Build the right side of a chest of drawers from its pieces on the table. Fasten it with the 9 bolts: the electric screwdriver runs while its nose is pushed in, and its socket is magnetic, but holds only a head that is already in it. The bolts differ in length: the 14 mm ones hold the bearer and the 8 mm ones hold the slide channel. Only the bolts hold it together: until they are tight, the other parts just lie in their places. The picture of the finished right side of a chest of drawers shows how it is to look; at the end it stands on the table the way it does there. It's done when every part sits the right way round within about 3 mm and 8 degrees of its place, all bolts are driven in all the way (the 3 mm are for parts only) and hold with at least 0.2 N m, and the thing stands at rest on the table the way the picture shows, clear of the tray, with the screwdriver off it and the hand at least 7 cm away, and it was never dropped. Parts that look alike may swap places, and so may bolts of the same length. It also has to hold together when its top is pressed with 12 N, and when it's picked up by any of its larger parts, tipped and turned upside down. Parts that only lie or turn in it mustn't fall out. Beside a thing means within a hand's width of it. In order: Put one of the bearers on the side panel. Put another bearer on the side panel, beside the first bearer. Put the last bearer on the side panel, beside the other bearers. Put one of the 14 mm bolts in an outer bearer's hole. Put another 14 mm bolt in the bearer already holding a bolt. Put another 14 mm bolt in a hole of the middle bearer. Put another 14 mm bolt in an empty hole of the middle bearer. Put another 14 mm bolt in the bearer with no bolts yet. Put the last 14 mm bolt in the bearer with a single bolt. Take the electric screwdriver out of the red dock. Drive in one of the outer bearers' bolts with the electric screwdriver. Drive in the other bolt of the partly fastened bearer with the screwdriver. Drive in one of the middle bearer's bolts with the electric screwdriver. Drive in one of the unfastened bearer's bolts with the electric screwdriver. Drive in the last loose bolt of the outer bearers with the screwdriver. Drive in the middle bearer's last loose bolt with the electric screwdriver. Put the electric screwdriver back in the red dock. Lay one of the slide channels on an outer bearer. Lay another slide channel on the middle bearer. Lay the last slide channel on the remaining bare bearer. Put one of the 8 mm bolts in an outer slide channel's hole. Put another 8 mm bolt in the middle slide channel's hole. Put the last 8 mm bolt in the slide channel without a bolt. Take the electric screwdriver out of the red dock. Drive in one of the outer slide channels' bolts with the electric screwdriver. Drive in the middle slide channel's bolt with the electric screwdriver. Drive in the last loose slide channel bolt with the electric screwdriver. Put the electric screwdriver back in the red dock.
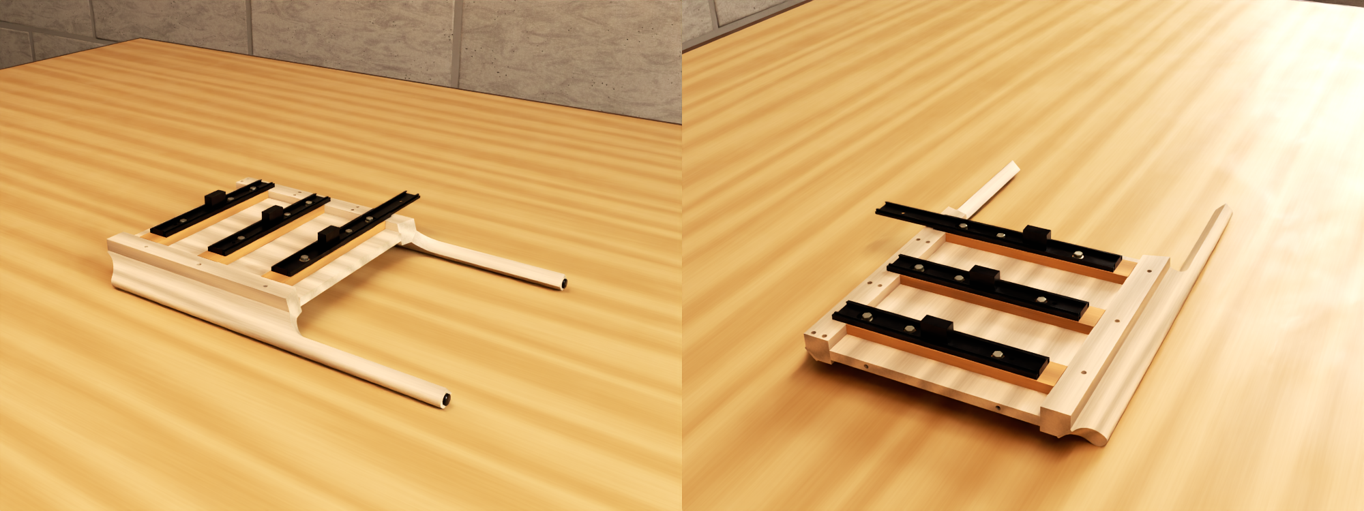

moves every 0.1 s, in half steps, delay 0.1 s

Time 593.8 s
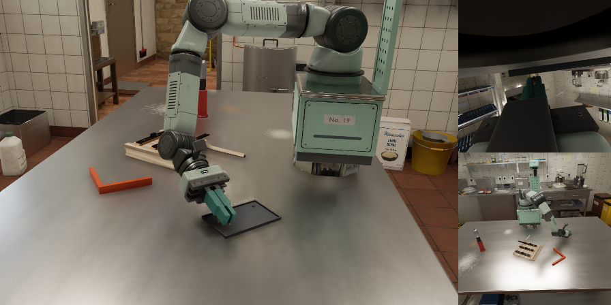C521 R505607438553540425579508560005e486512519

R460448568480482567500
R461456571484480567500
R461460573486478568500
R459464576489474571500
R459468576493472568500
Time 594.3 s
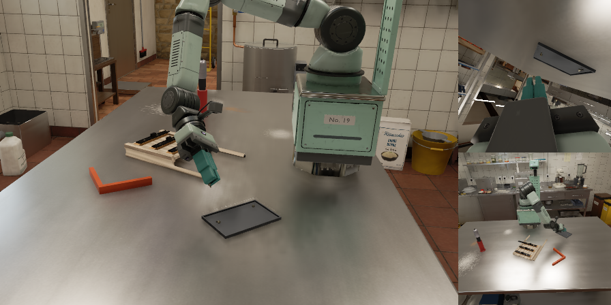C521 R495594456536555424549557565005e487493540

R457472577497470568500
R457476577500466566500
R457478576503464563500
R455478581505462562500
R456482584508460561500
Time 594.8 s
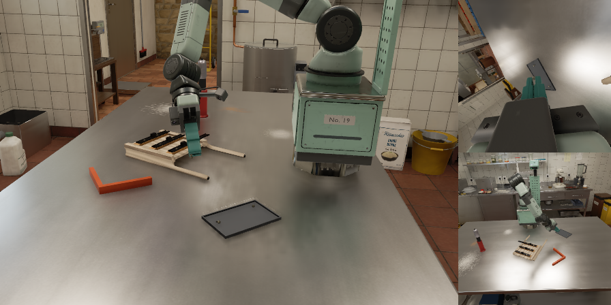C521 R483587476519569430487572568005e495479557

R460486585511458558500
R460490590514454557500
R463492589517452554500
R462494590519448550500
R463496593522448547500
